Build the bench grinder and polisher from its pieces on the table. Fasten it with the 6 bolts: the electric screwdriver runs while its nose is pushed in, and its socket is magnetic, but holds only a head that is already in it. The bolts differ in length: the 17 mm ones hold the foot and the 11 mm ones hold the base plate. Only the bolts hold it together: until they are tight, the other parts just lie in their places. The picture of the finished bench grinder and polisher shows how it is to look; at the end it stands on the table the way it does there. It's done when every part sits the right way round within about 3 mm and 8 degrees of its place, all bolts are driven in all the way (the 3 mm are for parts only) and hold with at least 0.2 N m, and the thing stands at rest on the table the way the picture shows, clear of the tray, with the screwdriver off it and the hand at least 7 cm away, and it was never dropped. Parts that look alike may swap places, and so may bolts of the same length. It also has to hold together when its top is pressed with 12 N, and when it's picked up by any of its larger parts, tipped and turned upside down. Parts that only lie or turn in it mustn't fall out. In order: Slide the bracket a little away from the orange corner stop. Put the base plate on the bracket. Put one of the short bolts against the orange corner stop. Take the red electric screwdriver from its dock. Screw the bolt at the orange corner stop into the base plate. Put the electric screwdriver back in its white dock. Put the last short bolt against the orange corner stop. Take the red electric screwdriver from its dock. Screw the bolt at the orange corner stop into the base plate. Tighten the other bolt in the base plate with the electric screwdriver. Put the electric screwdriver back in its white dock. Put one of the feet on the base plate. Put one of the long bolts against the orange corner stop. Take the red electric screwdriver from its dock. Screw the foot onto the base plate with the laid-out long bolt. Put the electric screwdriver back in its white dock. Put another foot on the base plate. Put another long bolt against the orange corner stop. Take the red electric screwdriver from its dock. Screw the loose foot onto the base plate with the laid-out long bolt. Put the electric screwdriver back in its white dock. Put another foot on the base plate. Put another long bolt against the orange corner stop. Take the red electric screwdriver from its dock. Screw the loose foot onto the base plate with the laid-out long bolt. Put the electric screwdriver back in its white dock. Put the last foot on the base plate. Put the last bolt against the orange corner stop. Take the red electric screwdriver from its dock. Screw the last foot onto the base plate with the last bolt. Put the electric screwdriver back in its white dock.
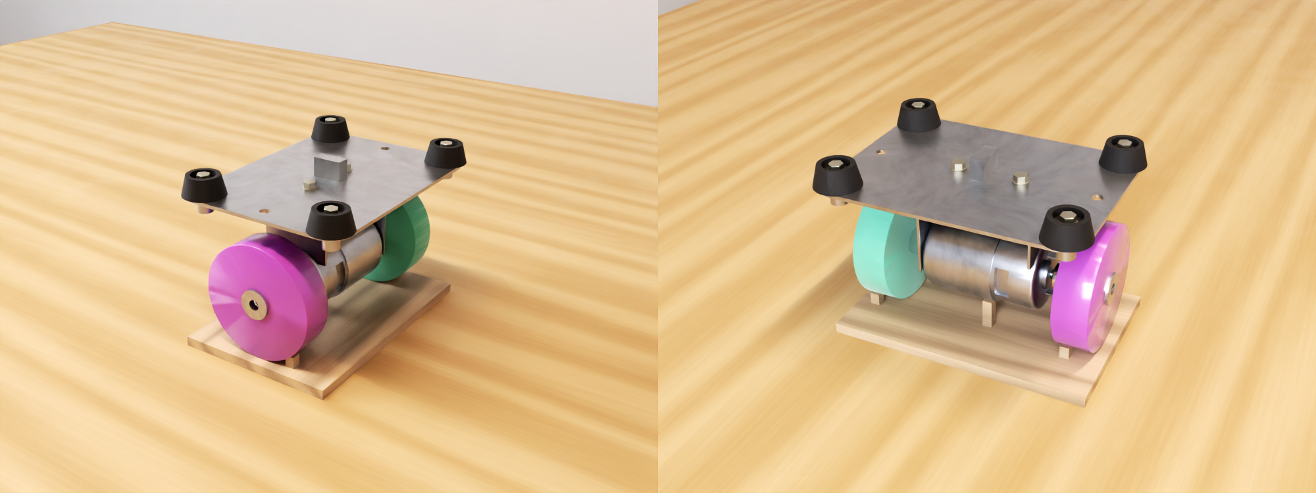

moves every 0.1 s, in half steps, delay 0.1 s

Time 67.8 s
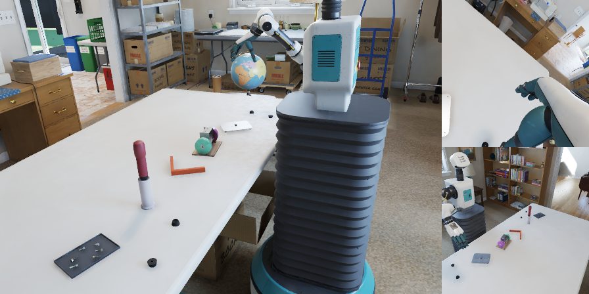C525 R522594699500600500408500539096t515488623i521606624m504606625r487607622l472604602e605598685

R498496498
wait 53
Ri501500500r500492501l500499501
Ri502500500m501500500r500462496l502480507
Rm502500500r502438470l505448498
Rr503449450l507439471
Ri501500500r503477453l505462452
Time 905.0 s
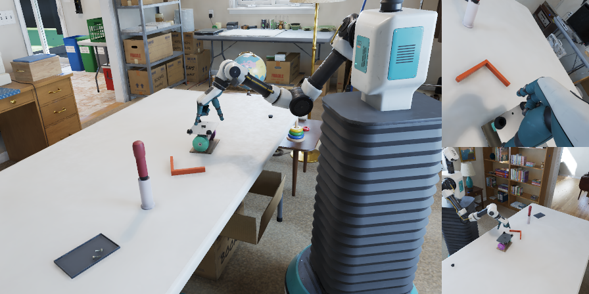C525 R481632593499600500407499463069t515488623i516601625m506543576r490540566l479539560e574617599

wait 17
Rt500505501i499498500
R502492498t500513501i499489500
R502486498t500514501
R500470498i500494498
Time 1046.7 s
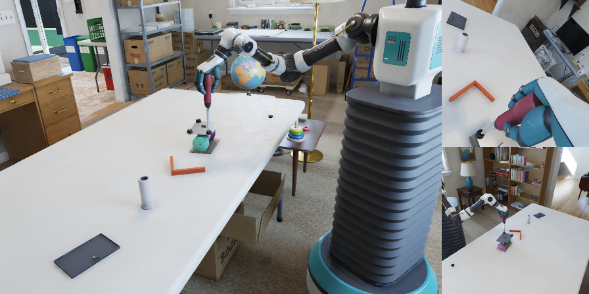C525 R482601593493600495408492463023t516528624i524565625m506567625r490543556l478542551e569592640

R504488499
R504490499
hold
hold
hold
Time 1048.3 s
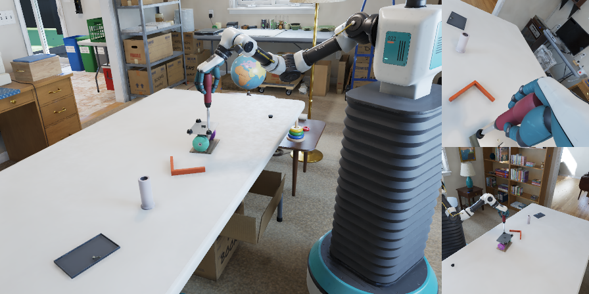C525 R482601593493600495408492463023t516528624i524565625m506567625r490543556l478542551e569592640

R502498498
R502498498
R504498499
hold
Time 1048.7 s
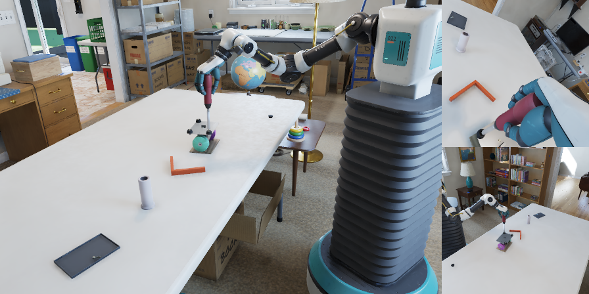C525 R482602593493600495408492463023t516528624i524565625m506567625r490543556l478542551e570593640

R505496497
hold
R505496497
R504496499
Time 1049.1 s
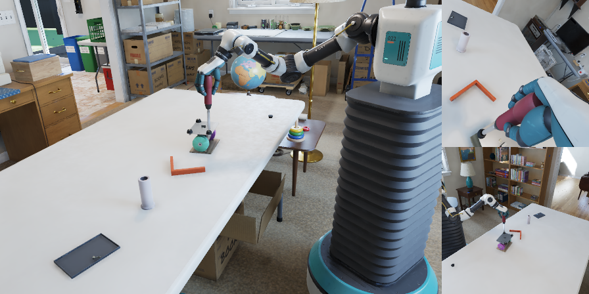C525 R482602593493600495408492463023t516528624i524565625m506567625r490543556l478542551e570593640

R502498498
R502498498
R504498499
R504498499
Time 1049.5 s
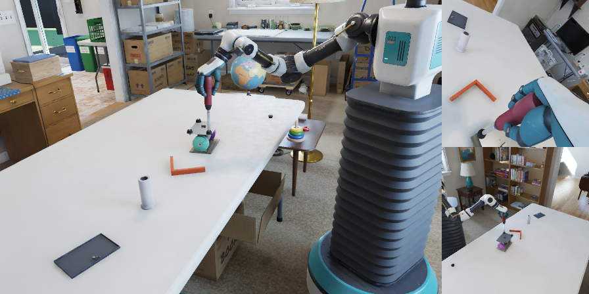C525 R482603593493600495408492463023t516528624i524565625m506567625r490543556l478542551e570593640

R504498501
R502500500
R502494498
hold
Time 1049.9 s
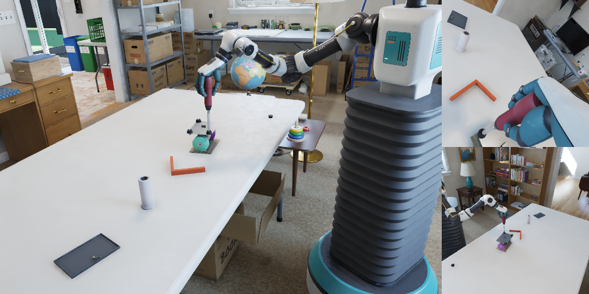C525 R482603593493600495408492462023t516528624i524565625m506567625r490543556l478542551e570593640

R502494498
hold
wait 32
R504490501
R504488501
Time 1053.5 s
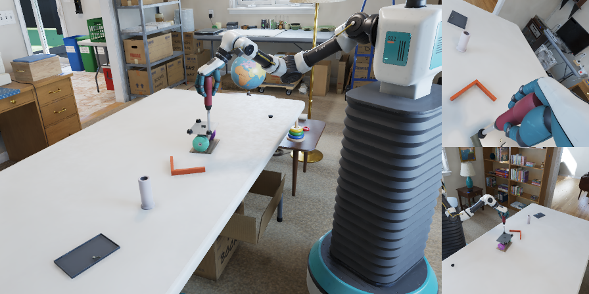C525 R482603593493600495408492463023t516528624i524565625m506567625r490543556l478542551e570593640

hold
R502490498
R502492498
hold
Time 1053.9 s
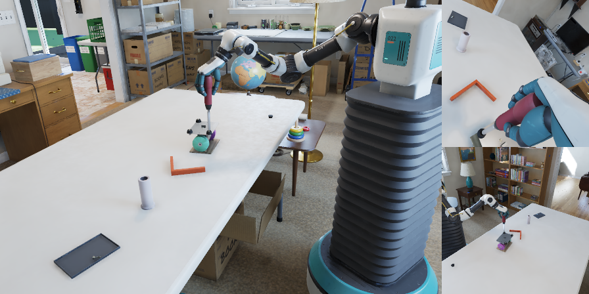C525 R482602593493600495408492463023t516528624i524565625m506567625r490543556l478542551e570593640

hold
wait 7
R504496499
R504498499
R504498499
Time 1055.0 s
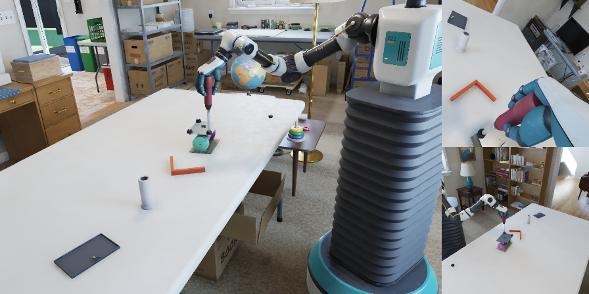C525 R482603593493600495408492463023t516528624i524565625m506567625r490543556l478542551e570593640

R504498499
R504498499
R502498500
R502500500
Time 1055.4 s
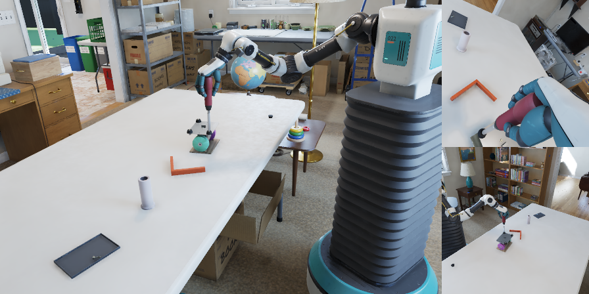C525 R483603593493600495408492463023t516528624i524565625m506567625r490543556l478542551e570593640

R504494499
hold
hold
hold
hold
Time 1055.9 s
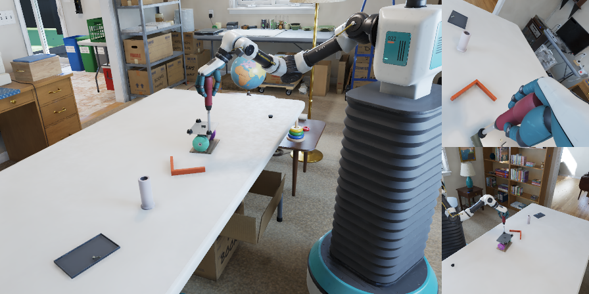C525 R483603593493600495408492463023t516528624i524565625m506567625r490543556l478542551e570593640

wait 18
Rt500519494
hold
hold
hold
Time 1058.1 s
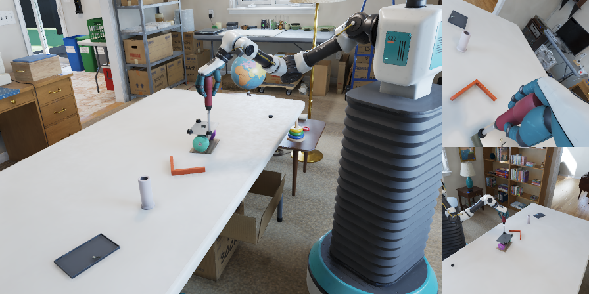C525 R483603593493600495408492463023t515528624i524565625m506567625r490543556l478542551e570593641

hold
hold
hold
Rt501518494
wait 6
R502498500t502527490i498489497m499486494
R502502500t502528489m499485494
R502506500t503530488i498486496m499483493
R502508500
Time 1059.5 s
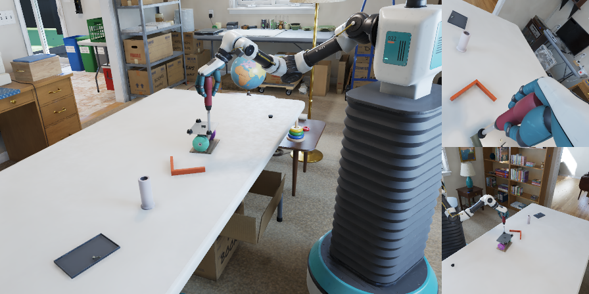C525 R483604593492600495408491462022t516529623i523565625m506567625r490543556l478542551e571594641

Rm500482493
Rt502530488
R502506498m500483493
hold
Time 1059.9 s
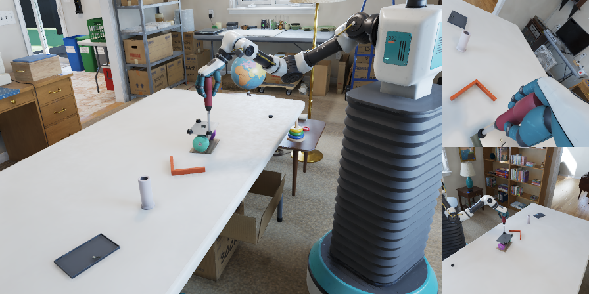C525 R483604593492600495408491462022t516529623i523564625m507567625r490543556l478542551e571594641

hold
hold
hold
R502506498
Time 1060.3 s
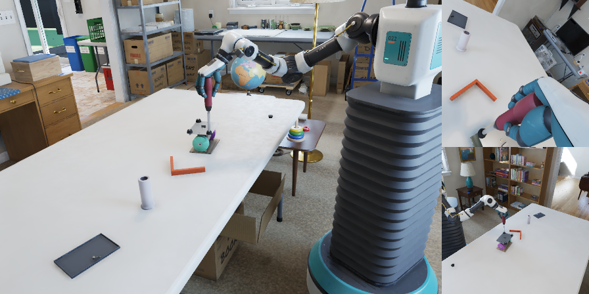C525 R483604593492600495408491462022t516529623i523564625m507567625r490543556l478542551e571594641

hold
hold
hold
hold
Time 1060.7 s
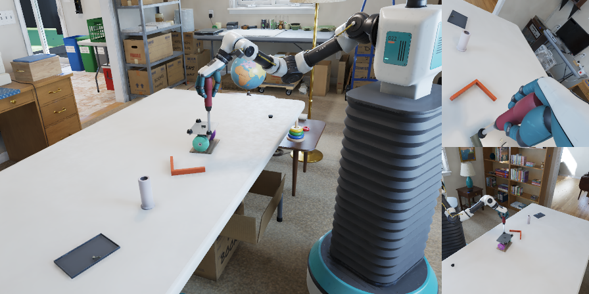C525 R483604593492600495408491462022t516529623i523564625m507567625r490543556l478542551e571594641

hold
hold
hold
hold
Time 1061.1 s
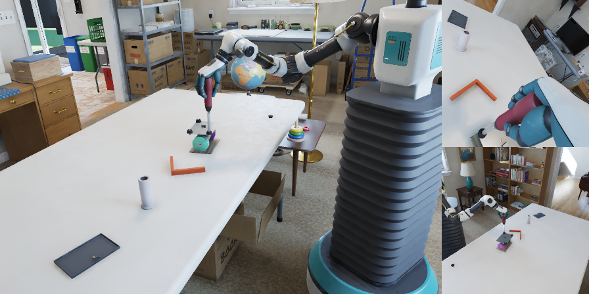C525 R483604593492600495408491462022t516529623i523564625m507567625r490543556l478542551e571594641

R502506498
hold
hold
hold
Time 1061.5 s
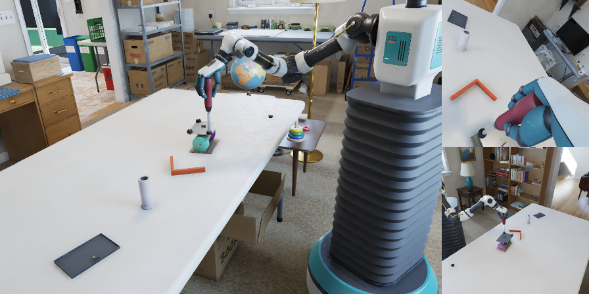C525 R482605593492600495408491462022t516529623i523564625m507567625r490543556l478542551e571594641

R504506499
hold
hold
R502506500
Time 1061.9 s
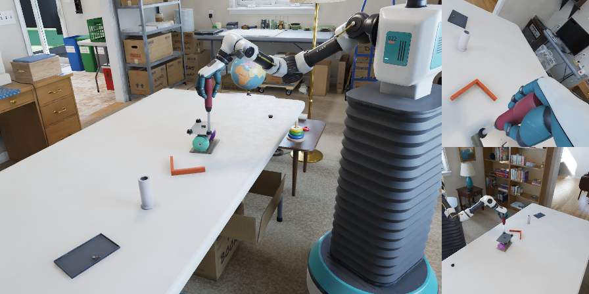C525 R483605593492600495408491462022t516529623i523564625m507567625r490543556l478542551e571594641

hold
hold
R502506498
hold
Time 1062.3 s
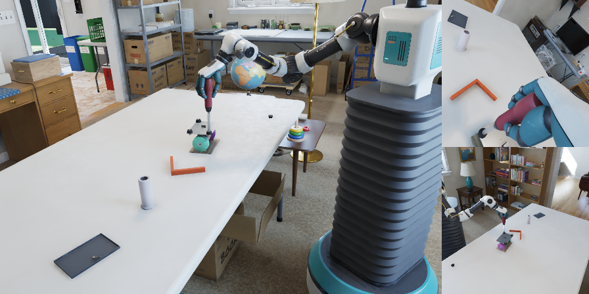C525 R483605593492600495408491462022t516529623i523564625m507567625r490543556l478542551e571594641

hold
hold
R502506498
hold
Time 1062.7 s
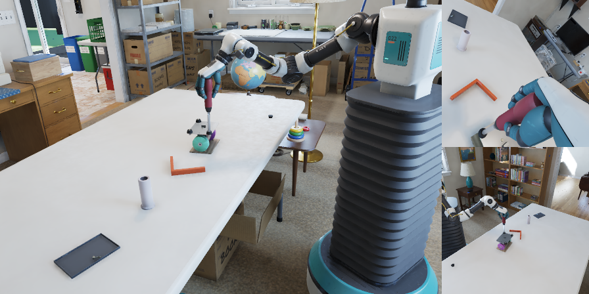C525 R483605593492600495408491462022t516529623i523564625m507567625r490543556l478542551e571594641

R502506498
hold
R504506499
Rt512530488m498481492
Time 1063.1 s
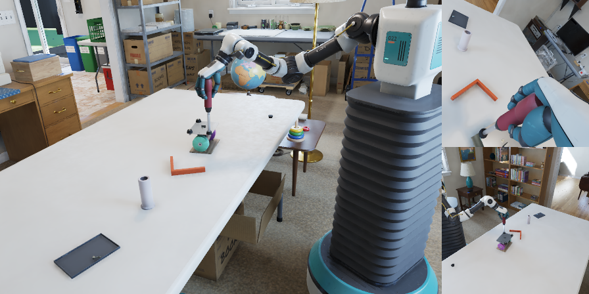C525 R483606592493600495408491462021t507529623i524562625m508568625r490544556l478542551e571594641

R502506502t514530488
hold
Ri497486495
R504508499t505530488i497485495
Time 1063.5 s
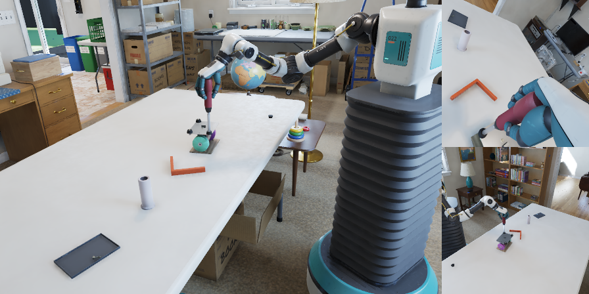C525 R482606593492600495408491462022t516529623i524565625m506567625r490543556l478542551e571594641

hold
hold
R502506498t503530488m500483493
hold
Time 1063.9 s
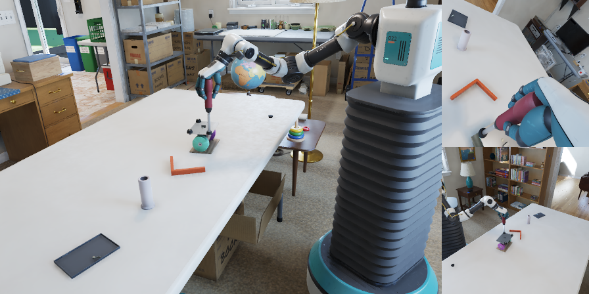C525 R483606593492600495408491462022t517529623i523565625m506567625r490543556l478542551e571594641

hold
Rt502530488
hold
hold
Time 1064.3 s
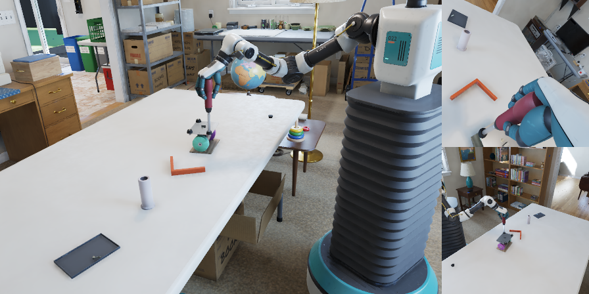C525 R483606593492600495408491462022t517529623i523565625m507567625r490543556l478542551e571594641

hold
hold
hold
Rt501530488
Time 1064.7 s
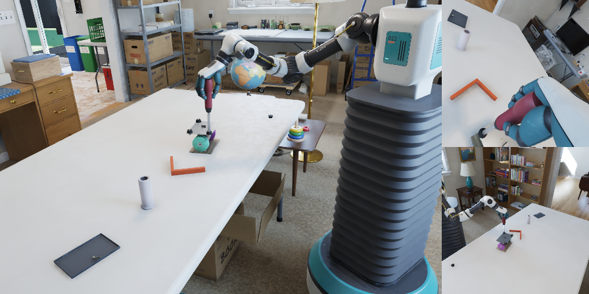C525 R483606593492600495408491462022t517529623i523565625m507567625r490543556l478542551e571594641

hold
hold
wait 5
Rt501529488
hold
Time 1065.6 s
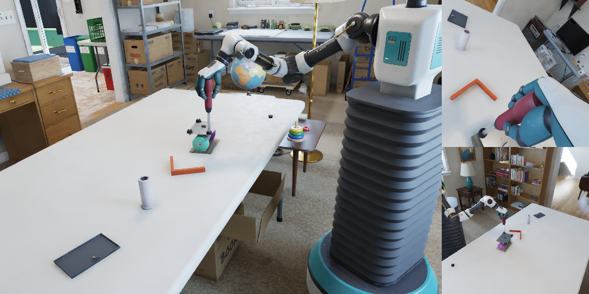C525 R483606593492600495408491462022t517529623i523565625m507567625r490543556l478542551e571594641

hold
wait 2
Rt500530488
hold
Rt501529488
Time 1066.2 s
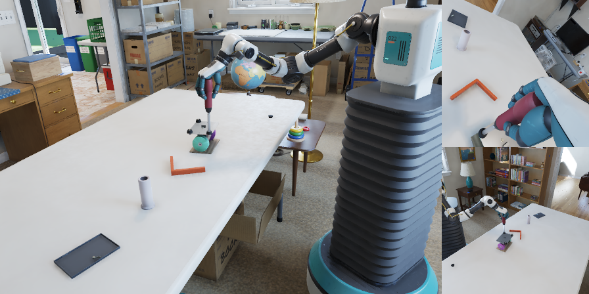C525 R483606593492600495408491462022t516529623i523565625m507567625r490543556l478542551e571594641

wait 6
Rt501529488
hold
Ri498485495
hold
hold
R502504498t500526490i498487496m499484494
R504498499t500524491i498488496m499485494
R504490499t500523493i498489497m499486495
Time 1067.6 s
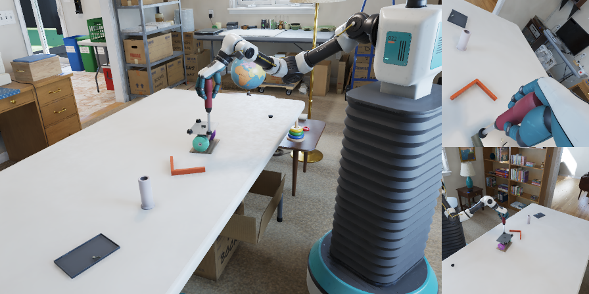C525 R483606593492600495408491463022t516529623i524565625m507567625r490543556l478542551e571594641

R502484500t500522493
R502478500t500521493i499490497m500487495
R502466498m500488495
R501458496i499491497
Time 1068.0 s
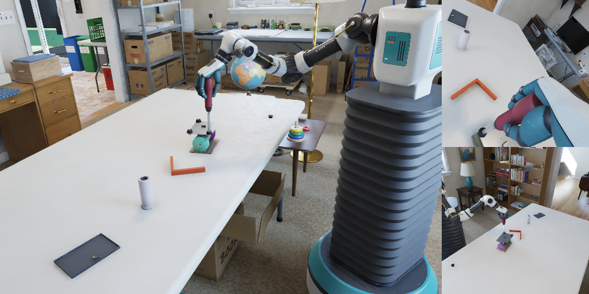C525 R482604593493600495408492463022t515528624i524564625m507567625r490543556l478542551e570593641

R494464491498500502500t500521493
R481472482496500501500
R468478467494500501500
R460482447494498499500t502521493
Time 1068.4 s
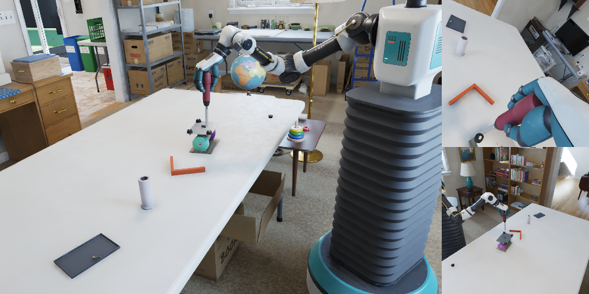C525 R479597590493599493408491463022t514528624i524564625m507567626r490543556l478542551e566593631

R460484425495494497500
R468482406496490497500
R478478396500486500500
R491472392502482500500
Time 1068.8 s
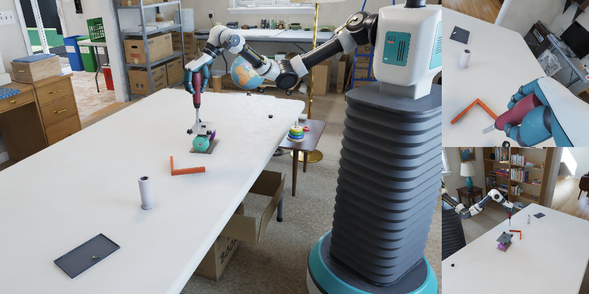C525 R471595574496599489409492458022t515528624i524564625m507567626r490543556l478542551e559590606

R499466394502480498500t502521493
R505464403502482498500
R509464414504484501500
R512470431504486503500t502521493
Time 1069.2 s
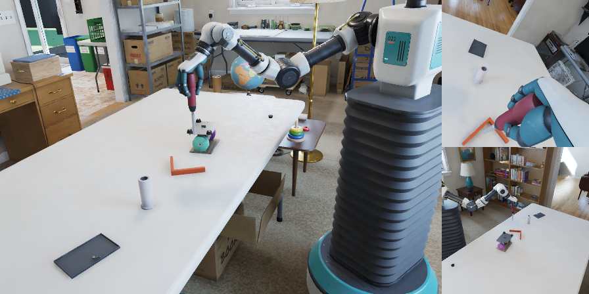C525 R470590552499600491416494446022t515528624i524564625m507567626r490543556l478542551e557582586

R512474451504490503500
R509482473502494500500
R507488487t502521493
hold
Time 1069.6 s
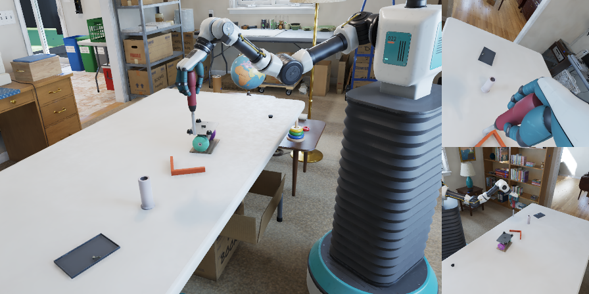C525 R472586543499600493420495441022t516528624i524564625m507567625r490543556l478542551e557578581

hold
hold
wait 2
B502500500
Rt502521493 B506501500
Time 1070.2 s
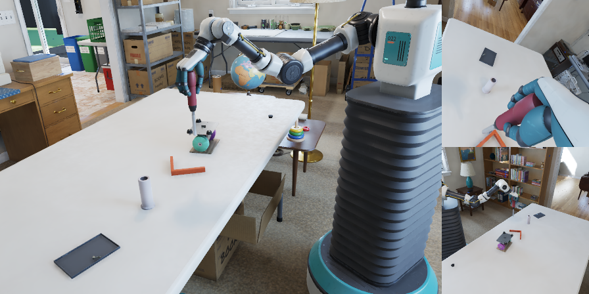C525 R472586543499600493420494441022t516528624i524564625m507567625r490543556l478542551e557578580

B513503500
B521504500
B528505500
B533507500
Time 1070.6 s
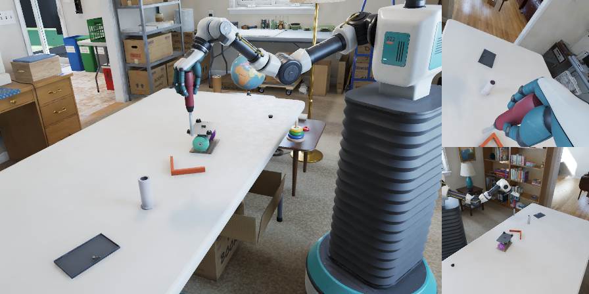C525 R467586539498600492420494441022t516528624i524564625m507566625r490543556l478542551e552578574

B537508500
B541508500
R504492501 B543508500
B544509500
